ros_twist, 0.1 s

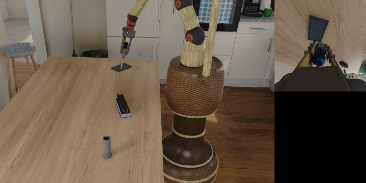R 524 -321 141, 20 40 -89, -90 44 -1, 29. Base. Camera 330 1735 944, 4 -87 -49, -100 -5 1

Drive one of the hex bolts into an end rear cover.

twist: {linear: {x: -0.043, y: -0.114, z: -0.068}, angular: {x: 0.75, y: -0.40, z: -0.01}}
gripper: {position: 0.015}
cmd_vel: {linear: {x: 0.000, y: 0.000}, angular: {z: 0.00}}
